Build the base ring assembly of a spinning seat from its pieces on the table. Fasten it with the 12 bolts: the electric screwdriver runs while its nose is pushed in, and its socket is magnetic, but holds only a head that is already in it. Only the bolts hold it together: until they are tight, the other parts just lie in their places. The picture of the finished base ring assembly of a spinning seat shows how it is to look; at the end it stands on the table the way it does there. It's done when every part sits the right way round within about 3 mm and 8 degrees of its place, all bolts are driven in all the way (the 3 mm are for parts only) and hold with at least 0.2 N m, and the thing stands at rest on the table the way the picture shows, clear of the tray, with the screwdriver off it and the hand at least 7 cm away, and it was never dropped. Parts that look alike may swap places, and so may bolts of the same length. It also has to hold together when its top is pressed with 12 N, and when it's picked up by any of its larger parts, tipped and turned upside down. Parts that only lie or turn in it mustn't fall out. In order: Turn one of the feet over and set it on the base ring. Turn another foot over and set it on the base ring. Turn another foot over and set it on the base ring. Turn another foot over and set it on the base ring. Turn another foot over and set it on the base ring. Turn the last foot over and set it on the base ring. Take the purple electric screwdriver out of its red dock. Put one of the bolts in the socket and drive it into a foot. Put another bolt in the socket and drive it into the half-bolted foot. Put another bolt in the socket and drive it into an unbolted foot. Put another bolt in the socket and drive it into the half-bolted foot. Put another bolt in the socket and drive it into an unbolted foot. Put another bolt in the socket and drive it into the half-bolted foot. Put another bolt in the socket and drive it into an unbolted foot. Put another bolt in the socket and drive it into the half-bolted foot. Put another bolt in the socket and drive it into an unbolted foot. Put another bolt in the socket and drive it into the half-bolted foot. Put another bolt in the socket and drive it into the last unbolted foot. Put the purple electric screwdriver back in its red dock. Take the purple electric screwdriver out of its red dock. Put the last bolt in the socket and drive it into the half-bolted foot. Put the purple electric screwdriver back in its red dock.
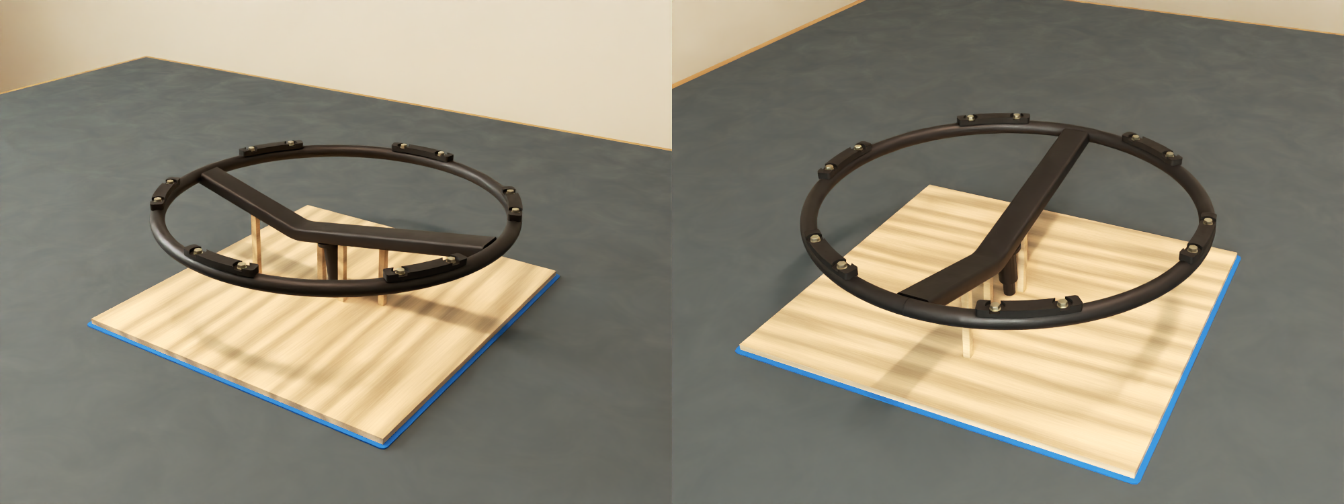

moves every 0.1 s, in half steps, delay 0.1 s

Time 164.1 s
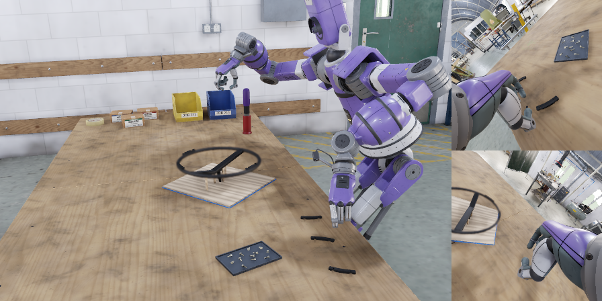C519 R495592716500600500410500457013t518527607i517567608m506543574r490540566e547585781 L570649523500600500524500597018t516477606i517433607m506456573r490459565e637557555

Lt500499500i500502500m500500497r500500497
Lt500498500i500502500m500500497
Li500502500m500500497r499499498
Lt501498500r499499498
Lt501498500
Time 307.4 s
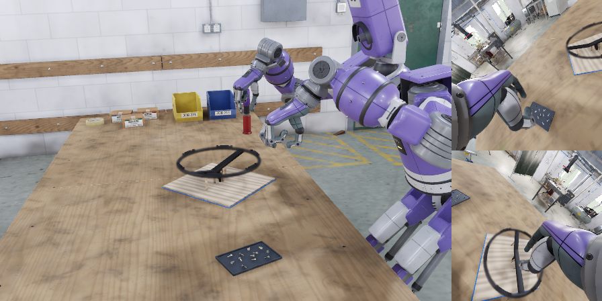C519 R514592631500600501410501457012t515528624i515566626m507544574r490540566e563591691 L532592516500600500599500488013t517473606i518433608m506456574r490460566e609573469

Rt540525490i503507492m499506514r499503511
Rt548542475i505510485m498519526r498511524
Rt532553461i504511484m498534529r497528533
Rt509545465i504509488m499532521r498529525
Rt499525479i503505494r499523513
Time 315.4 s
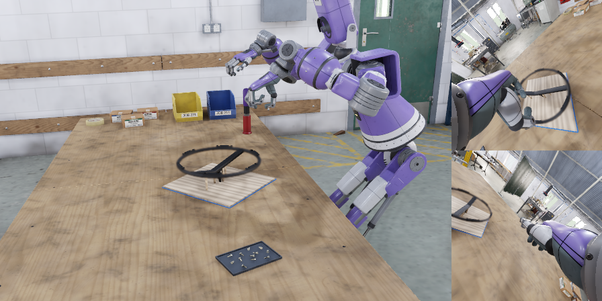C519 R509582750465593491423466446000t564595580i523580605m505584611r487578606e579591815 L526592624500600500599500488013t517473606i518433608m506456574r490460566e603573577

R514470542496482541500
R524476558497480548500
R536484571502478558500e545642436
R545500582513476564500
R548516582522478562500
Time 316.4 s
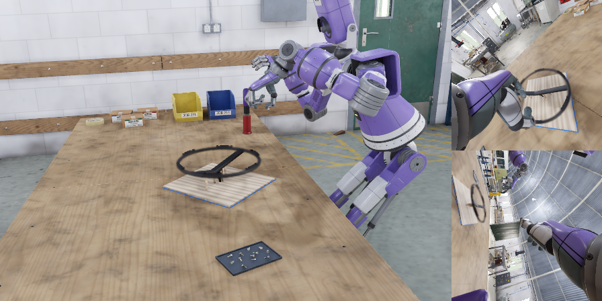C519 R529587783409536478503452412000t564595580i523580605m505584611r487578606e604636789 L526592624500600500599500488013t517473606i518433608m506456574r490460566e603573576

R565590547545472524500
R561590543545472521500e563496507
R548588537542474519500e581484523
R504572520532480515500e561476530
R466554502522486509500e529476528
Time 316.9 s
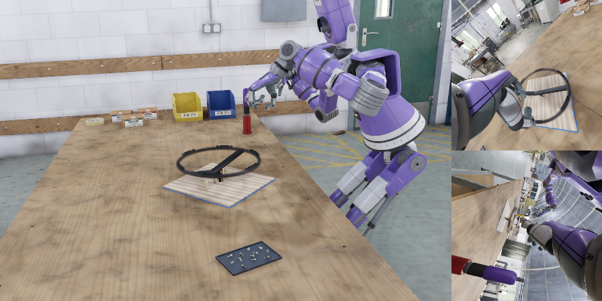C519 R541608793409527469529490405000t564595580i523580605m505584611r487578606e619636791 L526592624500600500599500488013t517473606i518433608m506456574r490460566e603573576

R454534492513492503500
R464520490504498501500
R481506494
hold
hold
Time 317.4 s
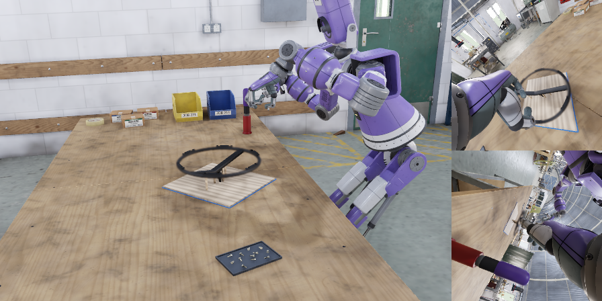C519 R534613791409527468532496405000t564595580i523580605m505584611r487578606e618634793 L526592624500600500599500488013t517473606i518433608m506456574r490460566e603573577

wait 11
R494502498
R484506497
R470510495
R457512491
R447514488
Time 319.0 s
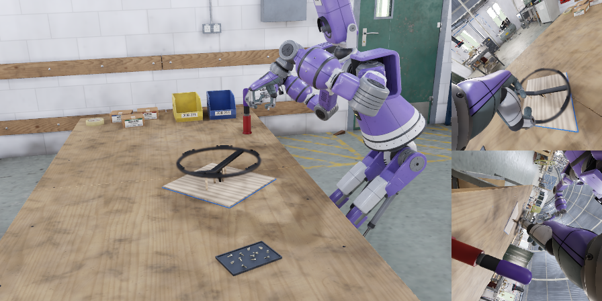C519 R531614790409527468532496405000t564595580i523580605m505584611r487578606e616634793 L526592624500600500599500488013t517473606i518433608m506456574r490460566e603573577

R444514488e468494509
R444514488
R445514489
R450510493
R460508500
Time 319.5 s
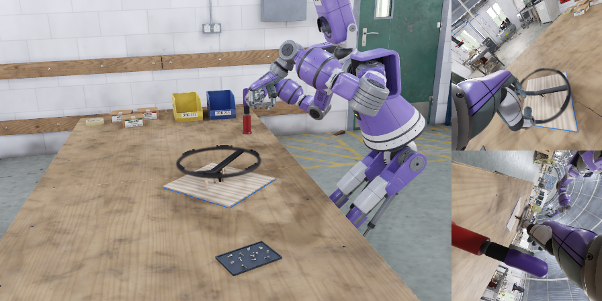C519 R515618787409527467533495406000t564595580i523580605m505584611r487578606e606633795 L526592624500600500599500488013t517473606i518433608m506456574r490460566e603573577

R471504506
R480504514
R484504515
R488504514
R489502512
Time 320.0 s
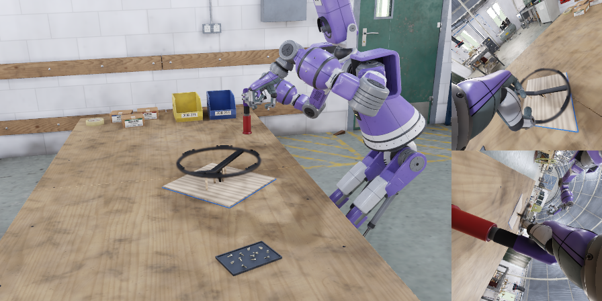C519 R509619789409527468532495406000t564595580i523580605m505584611r487578606e601631796 L526592624500600500599500488013t517473606i518433608m506456574r490460566e603573577

R491502511
R494502510
R495504509
R495502509
hold
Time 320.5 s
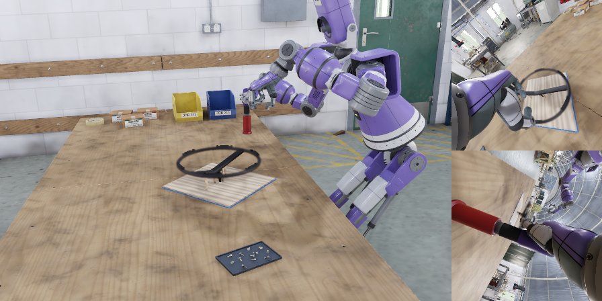C519 R507620792409527468532495406000t564595580i523580605m505584611r487578606e599630797 L526592624500600500599500488013t517473606i518433608m506456574r490460566e603573577

hold
hold
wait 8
Ri500494497m500493497r500494497
Ri500487493m500485492r500487492
Ri499488493m500486492r500487492
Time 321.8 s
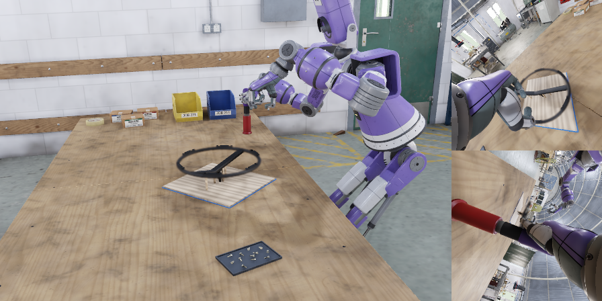C519 R507620792409527468532495405000t564595580i523576603m505580610r487575604e599630797 L526592624500600500599500488013t517473606i518433608m506456574r490460566e603573577

Ri500495497m500488491r501488491
Ri500504503m500489490r501490490
Rm500491489r500491490
Rm500492489r500493489
Ri500497498m500499499r500499499
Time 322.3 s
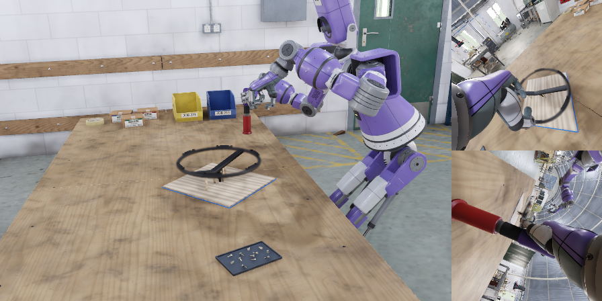C519 R507620792409527468532496405000t564596580i523572602m505561594r487556588e599630797 L526592624500600500599500488013t517473606i518433608m506456574r490460566e603573577

Rm500498498r501499498
Ri500495497m500498497r500498498
Ri500494496m500497496
R498500499i500494495m500496495r500497496
Ri499494495r501498496
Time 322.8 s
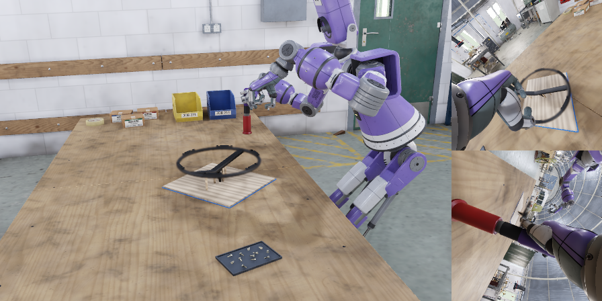C519 R506620792409527468532496405000t565596580i523566598m505559592r487553586e599630797 L526592624500600500599500488013t517473606i518433608m506456574r490460566e603573576

R498500499i499495495m500497495r500498496
R500500497m500497495r500498496
R498500496i500496496
R498500496i500496496m500497495r500498496
R498502496
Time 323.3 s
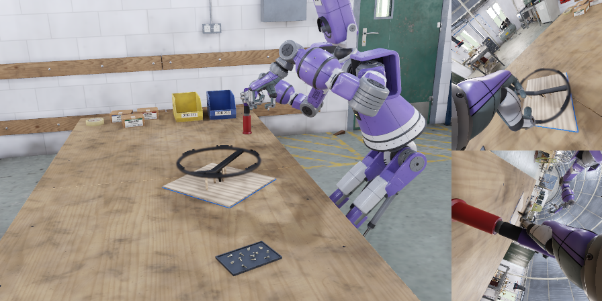C519 R506620791409527468532496405000t565596579i522562595m505555590r488550584e599630797 L526592624500600500599500488013t517473606i518433608m506456574r490460566e603573577

R498502496i500496496m500497495r500498496
R498500496r500498496
R495500496i501496496m500497495
Rr500498496
Ri500496496m500498495
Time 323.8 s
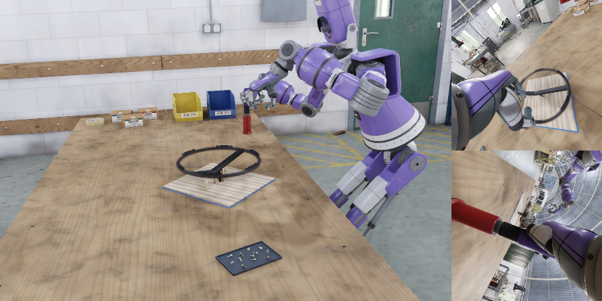C519 R506620790410527467533496406000t565596579i522559594m505552589r488547582e599630797 L526592624500600500599500488013t517473606i518433608m506456574r490460566e603573577

R498500499m500498495r500499496
Rm500498494r500499495
Ri500496496m500498494r500499495
Rm500498494r500499495
Rm500498494r500499495
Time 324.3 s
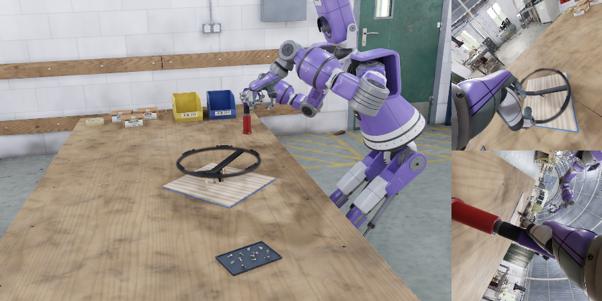C519 R506620790409527468533495406000t565596579i522556594m505550588r488545581e599630797 L526592624500600500599500488013t517473606i518433608m506456574r490460566e603573577

R498498499i500496495m500498494r500499495
R498490499r500499495
R498480499m500498494r500499495
R500470500i501497495m500498494r500499495
R501462498i501497495m500498493r500499495
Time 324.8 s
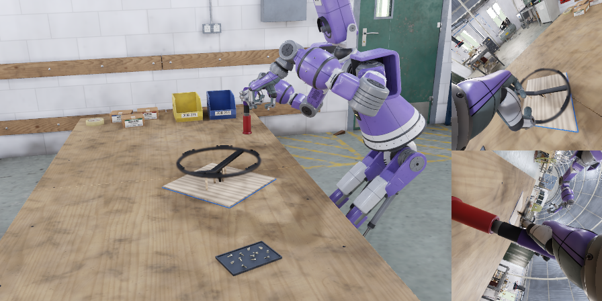C519 R505617790409527468532495405000t565596579i521554593m505547587r489543580e598630797 L526592624500600500599500488013t517473606i518433608m506456574r490460566e603573577

R501454496i501497495r500499495
R501442496i501497495r500499494
R500428497i500497495m500499493
R500418497m500499493
R503420497i500497495m500499493r500500494
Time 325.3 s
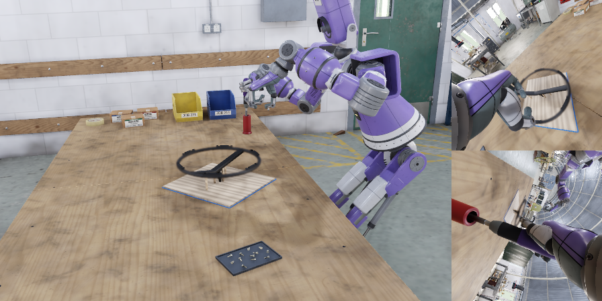C519 R506603789409527468532496405000t565596579i522552592m505545586r489540578e595624802 L526592624500600500599500488013t517473606i518433608m506456574r490460566e603573577

R503428497
R501448498m500499493r500500494
R500466500i500497494
Rm500499492
Ri500497494r499500494
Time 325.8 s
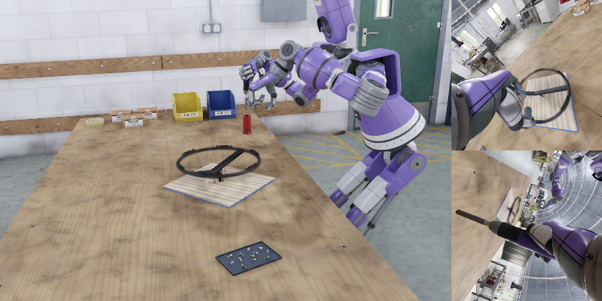C519 R506589789409527468532496405000t565596579i522550592m505544585r489539577e592619805 L526592624500600500599500488013t517473606i518433608m506456574r490460566e603573577

R500500500
Ri500497494m500499492
Rr500500494
Ri500497494
Rr500500494
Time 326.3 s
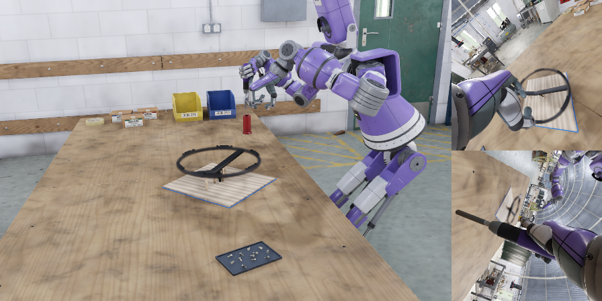C519 R506589789409527468532496405000t565596579i522549591m505542584r489537576e592619805 L526592624500600500599500488013t517473606i518433608m506456574r490460566e603573577

Ri500497494m500500492r500500493
hold
Rm500500492
Ri500497493m500500492
Rr500501493
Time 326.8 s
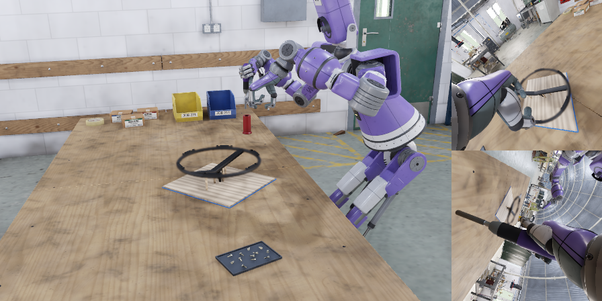C519 R506589789409527468532496405000t565596579i521548591m505541584r489536575e592619805 L526592624500600500599500488013t517473606i518433608m506456574r490460566e603573577

hold
Rm500500492
Rr499501493
hold
Rm500500491
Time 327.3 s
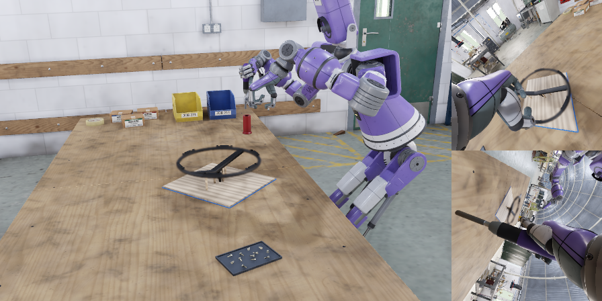C519 R506589789409527468532496405000t565596579i521547591m505540583r489535574e592619805 L526592624500600500599500488013t517473606i518433608m506456574r490460566e603573577

Ri500497493r500501493
hold
hold
hold
hold
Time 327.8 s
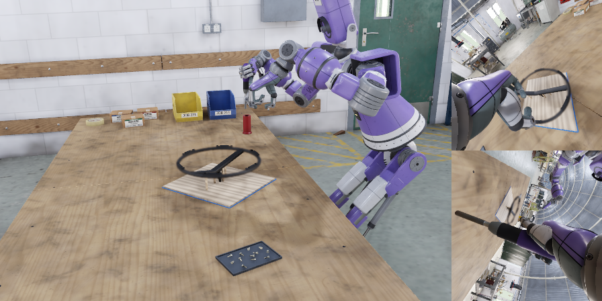C519 R506589789409527468532496405000t565596579i521546590m505539583r489534574e592619805 L526592624500600500599500488013t517473606i518433608m506456574r490460566e603573577

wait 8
R498498493501498498500
R493494483
R482490466503496497500
R471486445503492497500
R466484427503490497500
R466480417503488497500
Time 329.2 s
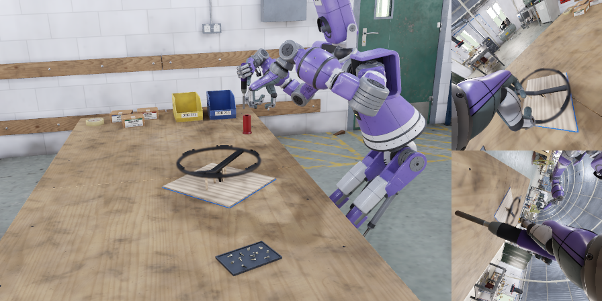C519 R501588780411528464536497407000t565596579i521546590m505539583r489534574e587617805 L526592624500600500599500488013t517473606i518433608m506456574r490460566e603573577

R465478413504488498500
R460480412504488498500
R456482414504488498500
R456480411504486498500
R456476411503486497500r500501493
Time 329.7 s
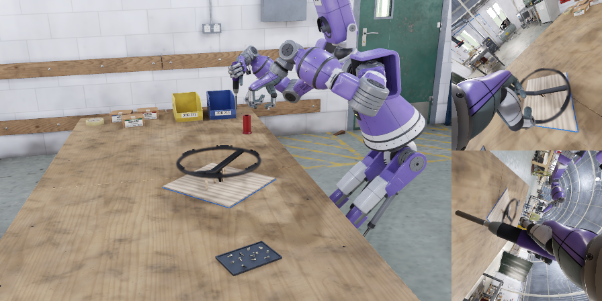C519 R491583758416531456546499411000t565596579i521546590m505539583r489534574e573610803 L526592624500600500599500488013t517473606i518433608m506456574r490460566e603573577

R456476411503488497500
R461476415503488500500
R467478420503490500500i500498493m500500491
R476482436501492498500r499501493
R486488456501494498500
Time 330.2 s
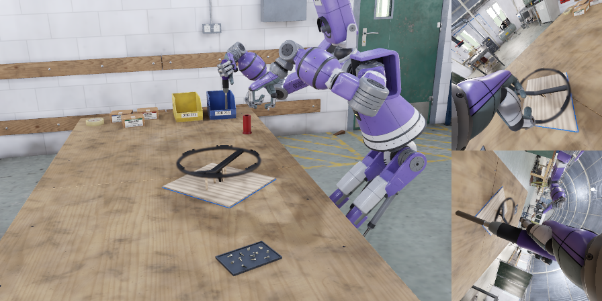C519 R481578736421533449555501416000t565596579i521545590m505539582r489534573e557605792 L526592624500600500599500488013t517473606i518433608m506456574r490460566e603573577

R493494475i500498493
Rr500501493
Rm500501491
Ri500498493
Rr500502493
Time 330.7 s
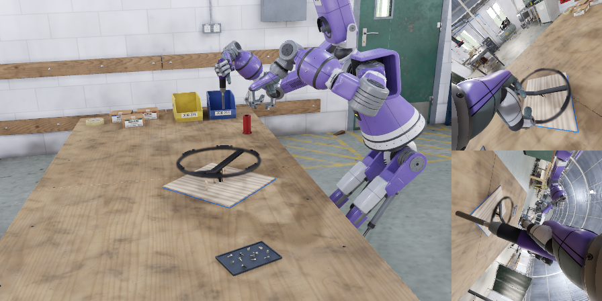C519 R480577731422533447556501417000t565596579i521545590m505538582r489533572e555604790 L526592624500600500599500488013t517473606i518433608m506456574r490460566e603573577

Rm500501491
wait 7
B500501500
B500504500
B501507500
B501510500
B501513500
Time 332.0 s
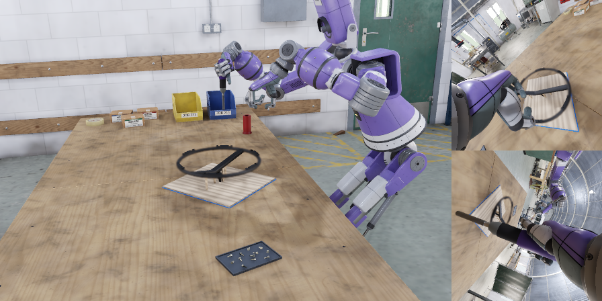C519 R480577730422533447557501418000t565596579i521545590m505538582r489533572e555604788 L526592622500600500599500488013t517473606i518433608m506456574r490460566e603573574

R501500498501500498500 B501516500
R501498498 B502519500
B502521500
B502524499
B502527499
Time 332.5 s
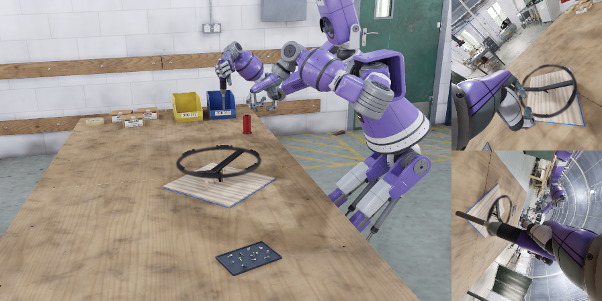C519 R480577720422534447557501418000t565596579i521545590m505538582r489533572e556604778 L526592613500600500599500488013t517473606i518433608m506456574r490460566e604573564

B503529500
B503531500
B503533500
B503535499
B503536500
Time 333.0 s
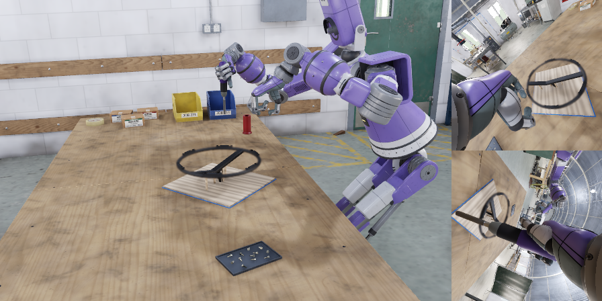C519 R482577705422534447556501417000t565596579i521545590m505538582r489533572e557604762 L527592598500600500599500488013t517473606i518433608m506456574r490460566e605573548

B504538500
B504539500
B504540499
B503540499
B503542499
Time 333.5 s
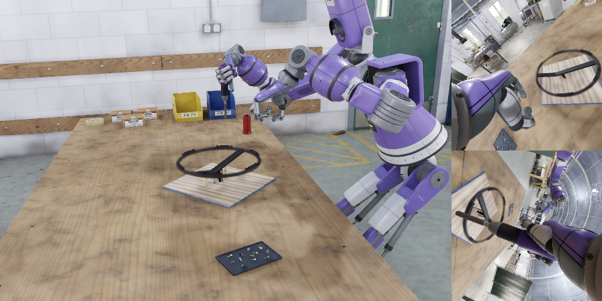C519 R483577685422534447556501417000t565596579i521545590m505538582r489533572e559604741 L529592578500600500599500488013t517473606i518433608m506456574r490460566e606573527

B504541500
B504542500
B504541500
B504542499
B504541499
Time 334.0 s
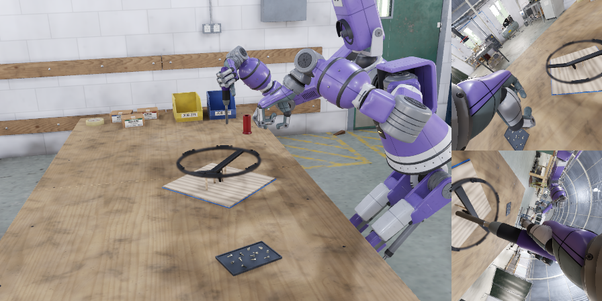C519 R485577663422534448556501417000t565596579i521545590m505538582r489533572e560604720 L530592556500600500599500488013t517473606i518433608m506456574r490460566e607573506

B504541499
B503539500
B503537500
B503536500
B503534500
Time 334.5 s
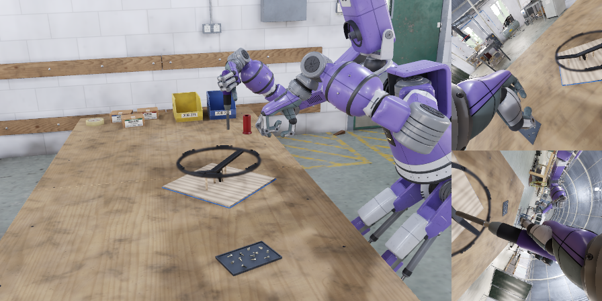C519 R486577643422534448556501417000t565596579i521545590m505538582r489533572e562604700 L532592536500600500599500487013t517473606i518433608m506456574r490460566e608573486

B503533500
B503531499
B503529499
B502526500
B502523500
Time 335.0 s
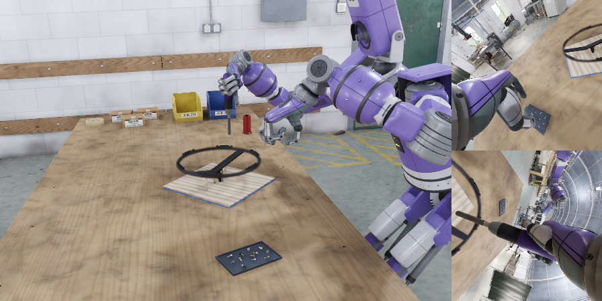C519 R487577627422534448556501417000t565596579i521545590m505538582r489533572e563604684 L532592520500600500599500487013t517473606i518433608m506456574r490460566e609573470

B502521500
B502518500
B501516500
B501513500
B501510500
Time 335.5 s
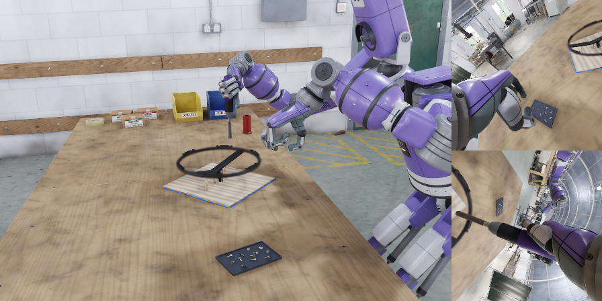C519 R488577617422534448556501417000t565596579i521545590m505538582r489533572e564604675 L533592510500600500599500487013t517473606i518433608m506456574r490460566e610573461

B501506500
B500503499
hold
hold
hold
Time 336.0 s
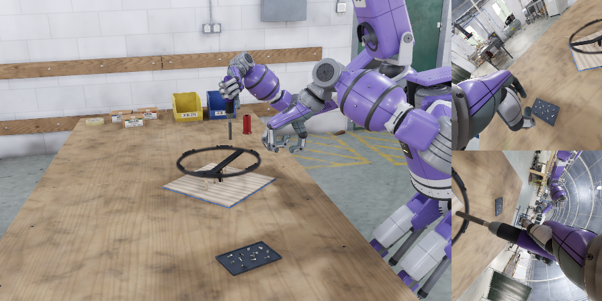C519 R488577615422534448556501417000t565596579i521545590m505538582r489533572e564604674 L533592508500600500599500487013t517473606i518433608m506456574r490460566e610573460

hold
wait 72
L498506499500502500500t500495500i500505500
L491516495503506500500
L480532490504510498500i500505500
L463552481506518500500i500504500
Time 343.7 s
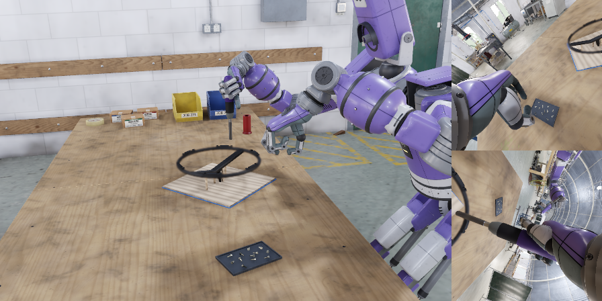C519 R488577615422534448556501417000t565596579i521545590m505538582r489533572e564604674 L531595507500600501599500483006t518468606i518438608m506456574r490460566e610574459

L449568476506522500500t500499500
L436578470506518500500t500498500
L431580469504514501500t500501500i500502499
L430576468500512503500t500499499i500503498m500500497r500500497
L431576469500510503500t500499500i500500499m499500500r501500500
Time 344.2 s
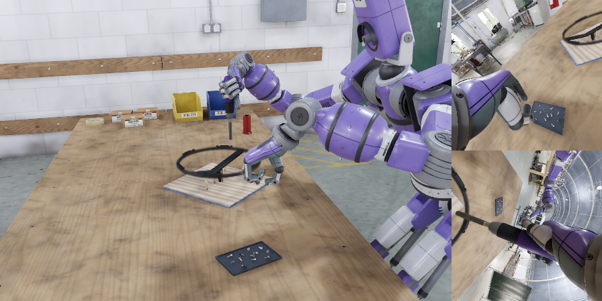C519 R488577615422534448556501417000t565596579i521545590m505538582r489533572e564604674 L517612501502600505595500469003t517467606i518441608m506457574r490460566e607581461

L433578473500508503500i500499500m500500501
L439584476497508503500e459528525
L449590479495508503500
L458594481495508503500
L466598484495506503500
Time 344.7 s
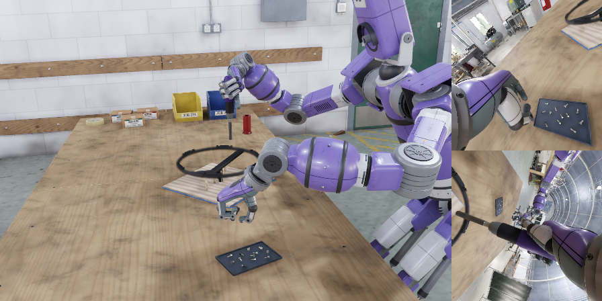C519 R488577615422534448556501417000t565596579i521545590m505538582r489533572e564604674 L501637493501600503592500461002t517466606i518440607m506457574r491460566e595591469

L474592485495506503500
L482584490496504502500
L490562496497502500500
L497544500
L499528502499500502500
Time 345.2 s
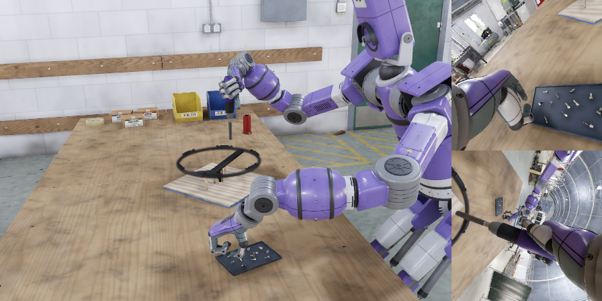C519 R488577615422534448556501417000t565596579i521545590m505538582r489533572e564604674 L496656491500600500591500458002t517466606i518440607m506457574r491460566e590599475

hold
L499502502
hold
hold
hold
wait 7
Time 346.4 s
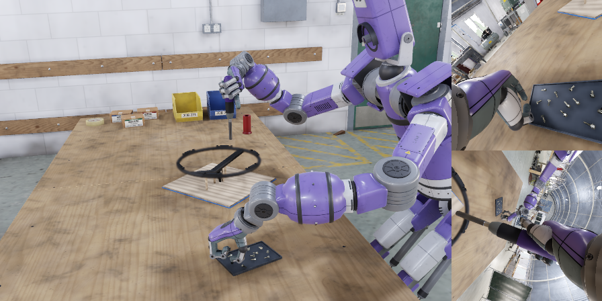C519 R488577615422534448556501417000t565596579i521545590m505538582r489533572e564604674 L496657491500600500591500458002t517466606i518440607m506457574r491460566e590600475

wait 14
L505502507
L508504515
L511512523e507498495
L512516526
L508518521
L503520508
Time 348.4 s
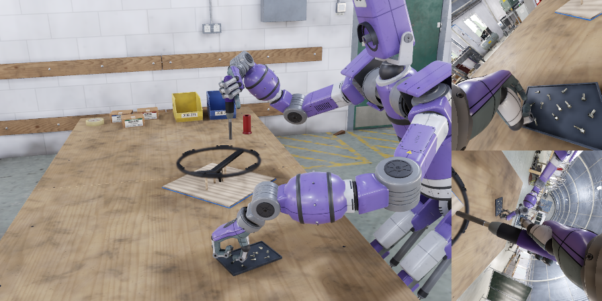C519 R488577615422534448556501417000t565596579i521545590m505538582r489533572e564604674 L498660496500600500591500458002t517466606i518440607m506457574r491460566e592600475

hold
L500506500
L500500500
hold
hold
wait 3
